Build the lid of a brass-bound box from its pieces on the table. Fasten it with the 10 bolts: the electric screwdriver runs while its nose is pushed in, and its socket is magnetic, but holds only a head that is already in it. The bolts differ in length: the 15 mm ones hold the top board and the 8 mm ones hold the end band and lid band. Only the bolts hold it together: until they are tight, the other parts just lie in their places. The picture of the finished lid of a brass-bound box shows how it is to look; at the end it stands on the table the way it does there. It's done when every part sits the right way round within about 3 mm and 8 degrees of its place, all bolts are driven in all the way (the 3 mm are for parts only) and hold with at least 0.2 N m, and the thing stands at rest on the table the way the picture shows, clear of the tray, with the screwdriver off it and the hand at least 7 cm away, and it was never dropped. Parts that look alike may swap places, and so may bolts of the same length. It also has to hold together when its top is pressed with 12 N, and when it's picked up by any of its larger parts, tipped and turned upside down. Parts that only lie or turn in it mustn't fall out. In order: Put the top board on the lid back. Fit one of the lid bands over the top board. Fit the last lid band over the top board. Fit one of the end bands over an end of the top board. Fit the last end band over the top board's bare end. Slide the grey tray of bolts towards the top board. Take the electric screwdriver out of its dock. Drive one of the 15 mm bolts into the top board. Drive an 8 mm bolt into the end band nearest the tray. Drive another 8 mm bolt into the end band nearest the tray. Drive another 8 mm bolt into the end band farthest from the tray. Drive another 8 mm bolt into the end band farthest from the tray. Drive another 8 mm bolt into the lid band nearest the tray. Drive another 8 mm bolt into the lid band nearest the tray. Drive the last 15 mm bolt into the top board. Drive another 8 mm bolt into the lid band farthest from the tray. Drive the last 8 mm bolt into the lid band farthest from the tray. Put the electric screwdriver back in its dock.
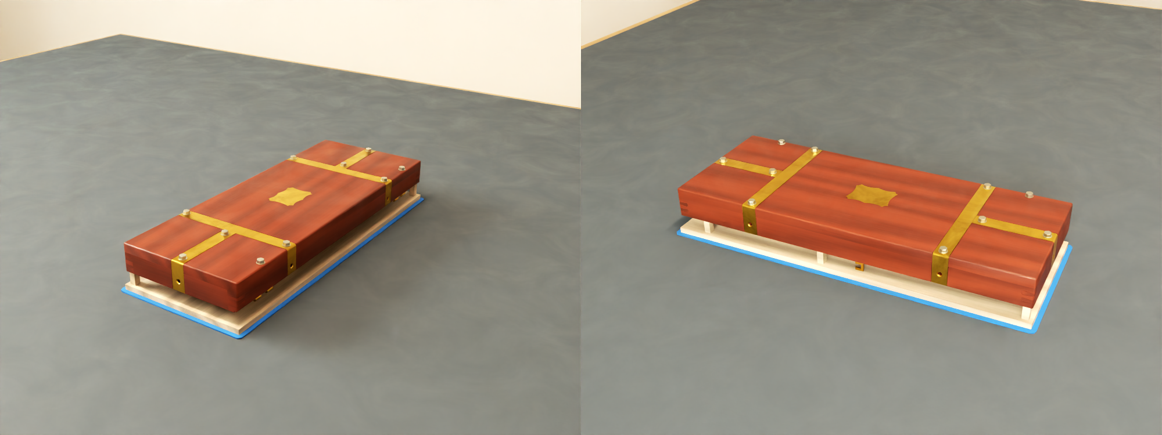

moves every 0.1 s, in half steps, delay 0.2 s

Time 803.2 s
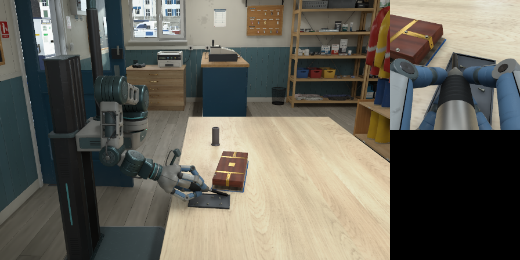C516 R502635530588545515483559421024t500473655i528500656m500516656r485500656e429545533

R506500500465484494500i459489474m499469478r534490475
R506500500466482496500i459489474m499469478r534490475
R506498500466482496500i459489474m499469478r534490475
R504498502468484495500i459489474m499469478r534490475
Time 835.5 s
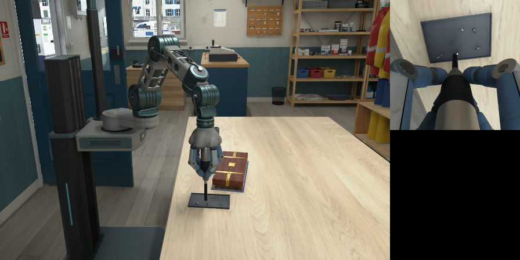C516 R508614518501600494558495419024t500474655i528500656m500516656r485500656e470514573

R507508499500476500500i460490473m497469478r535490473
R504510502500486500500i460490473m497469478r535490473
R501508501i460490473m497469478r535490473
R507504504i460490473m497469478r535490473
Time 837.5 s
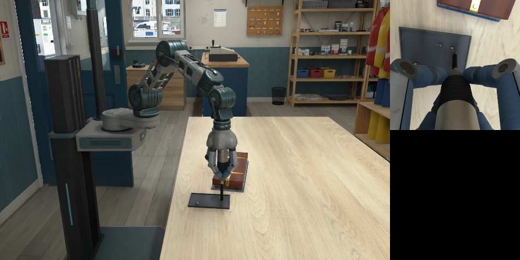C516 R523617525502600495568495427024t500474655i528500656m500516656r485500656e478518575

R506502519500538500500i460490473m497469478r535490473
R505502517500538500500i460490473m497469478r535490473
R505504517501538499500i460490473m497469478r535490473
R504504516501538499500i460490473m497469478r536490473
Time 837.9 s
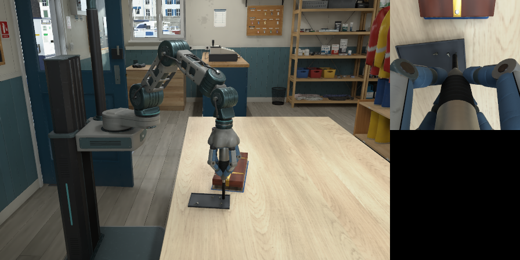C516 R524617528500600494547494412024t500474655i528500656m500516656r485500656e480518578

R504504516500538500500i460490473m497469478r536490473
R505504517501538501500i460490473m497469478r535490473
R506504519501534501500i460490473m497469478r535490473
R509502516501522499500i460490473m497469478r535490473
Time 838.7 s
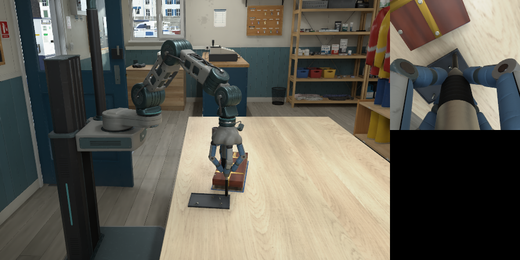C516 R527617533499600494512494401024t500474655i528500656m500516656r485500656e482517582

Ri460490473m497469478r535490473
R499498501i460490473m497469478r535490473
R499494501i460490473m497469478r535490473
R499488501i460490473m497469478r535490473
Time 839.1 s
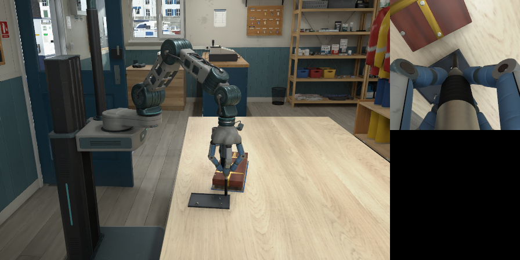C516 R526616534499600494512494401024t500474655i528500656m500516656r485500656e482517582

R499482501i460490473m497469478r535490473
Ri460490473m497469478r535490473
Ri460490473m497469478r535490473
Ri460490473m497469478r535490473
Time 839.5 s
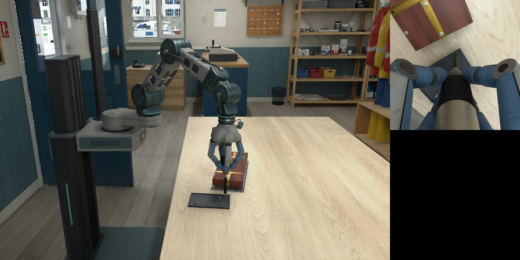C516 R526614534498600495512495401024t500474655i528500656m500516656r485500656e481516583

Ri460490473m497469478r535490473
Ri460490473m497469478r535490473
Ri460490473m497469478r535490473
Ri460490473m497469478r535490473
Ri460490473m497469478r535490473
Ri460490473m497469478r535490473
R489498497500498492500i460490473m497469478r535490473
R465500492504498472500i460490473m497469478r535490473
R440506488509498456500i460490473m497469478r535490473
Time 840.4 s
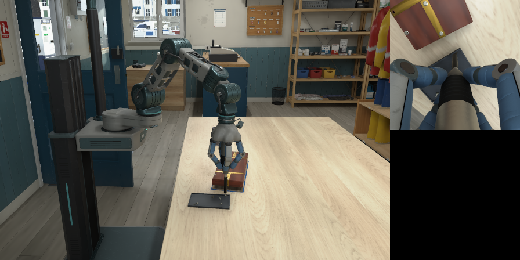C516 R526614534499600495512495401024t500474655i528500656m500516656r485500656e480515583

R425514487512498445500i460490473m497469478r535490473
R427522489512498440500i460490473m497469478r535490473
R430526489511498438500i460490473m497469478r535490473
R432532489511498438500i460490473m497469478r535490473
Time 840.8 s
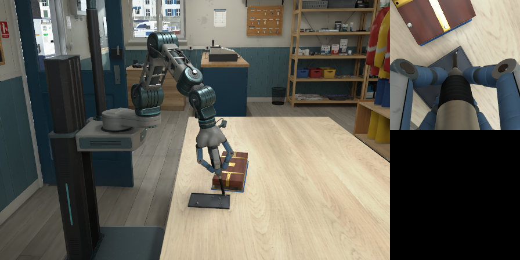C516 R515617532530595500512497401024t500474655i528500656m500516656r485500656e461509576

R438538489514498438500i460490473m497469478r535490473
R444542487514498438500i460490473m497469478r536490473
R447548487511498438500i460490473m497469478r536490473
R455546490508500444500i460490473m497469478r536490473
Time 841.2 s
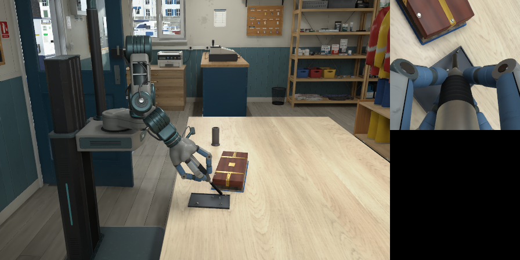C516 R503624530568573508513500401024t500474655i528500656m500516656r485500656e440520551

R470538495507500458500i460490473m496469478r536490473
R484526501504500475500i460490473m496469478r536490473
R494512503i460490473m496469478r536490473
Ri460490473m496469478r536490473
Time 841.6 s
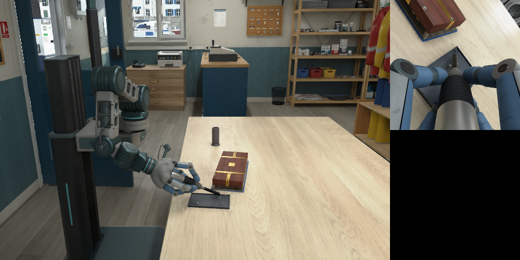C516 R495632528589545512513501401024t500474655i528500656m500516656r485500656e423543533

Ri460490473m496469478r536490473
Ri460490473m496469478r536490473
Ri460490473m496469478r536490473
Ri460490473m496469478r536490473
Ri460490473m496469478r536490473
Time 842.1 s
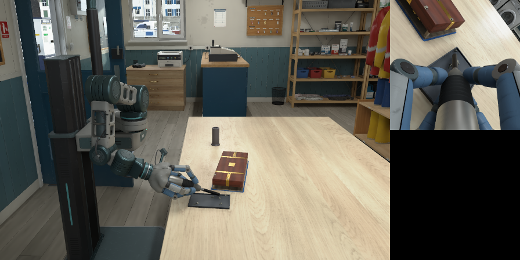C516 R495633528590543512513501401024t500474655i528500656m500516656r485500656e422544533

Ri460490473m496469478r536490473
Ri460490473m496469478r536490473
Ri460490473m496469478r536490473
Ri460490473m496469478r536490473
Ri460490473m496469478r536490473
Ri460490473m496469478r536490473
Ri460490473m496469478r536490473
Ri460490474m496469478r536490473
Ri460490474m496469478r536490473
Ri460490474m496469478r536490473
Ri460490473m496469478r536490473
Rt499527485i460490473m496469478r536490473
Rt499527485i460490474m496469478r536490473
Rt499527485i460490474m496469478r536490473
Rt499527485i460490473m496469478r536490472
Rt499527485i460490473m496469478r536490472
Rt499527485i460490473m496469478r536490472
Ri460490474m496469478r536490473
Ri460490474m496469478r536490473
Rt499527485i460490473m496469478r536490472
Rt499527485i460490473m496469478r536490472
Rt499527485i460490473m496469478r536490472
Rt499527485i460490473m496469478r536490472
Rt499527485i460490473m496469478r536490472
Rt499527485i460490473m496469478r536490472
R503500500t499527485i460490473m496469478r536490472
R513504505t499527485i460490473m496469478r536490472
R520506506t499527485i460490473m496469478r536490472
R520506504t499527485i460490473m496469478r536490472
R514504501t499527485i460490473m496469478r536490472
R510502502t499527485i460490473m496469478r536490472
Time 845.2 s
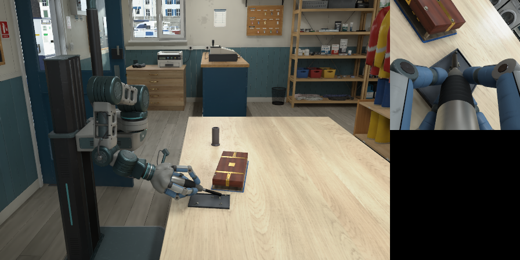C516 R498634529590543512513501401024t500474655i528500656m500516656r485500656e425545533

R510500502t499527485i460490473m496469478r536490472
R510500502501500501500t499527485i460490474m496469478r536490473
R510500502t499527485i460490473m496469478r536490472
R507500502t499527485i460490474m496469478r536490473
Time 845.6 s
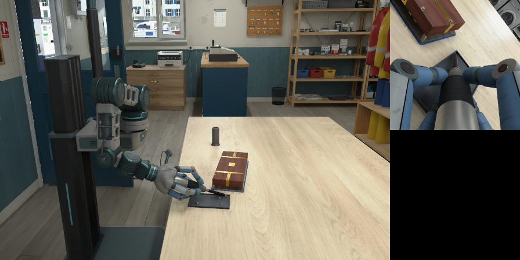C516 R500635529590542512513501401024t500474655i528500656m500516656r485500656e426546533

R508502503t499527485i460490474m496469478r536490473
Rt499527485i460490474m496469478r536490473
R506502503503500503500i460490474m496469478r536490473
R504502504510504505500t499527485i460490474m496469478r536490473
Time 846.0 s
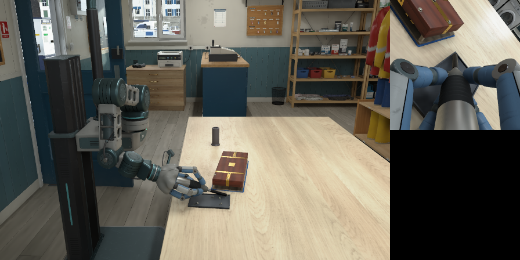C516 R502635529590542512512501401024t500474655i528500656m500516656r485500656e428547533

R504502504518506508500t499527485i460490474m496469478r536490473
R503504503527510508500t499527485i460490473m496469478r536490472
R501504504532512508500t499527485i460490474m496469478r536490473
R503504506534514510500t499527485i460490473m496469478r536490472
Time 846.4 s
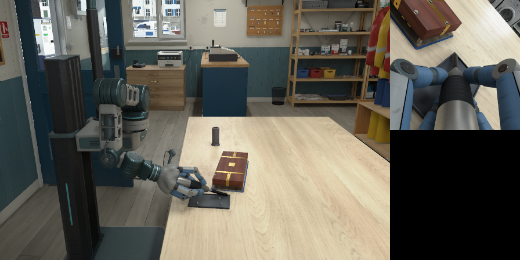C516 R502635529590542512508510401024t500474655i528500656m500516656r485500656e428547533

R503502506535514511500t499527485i460490473m496469478r536490472
R503502503535514511500t499527485i460490473m496469478r536490472
R503502503535514511500t499527485i460490473m496469478r536490472
R503502506534514510500t499526486i460490474m496469478r536490473
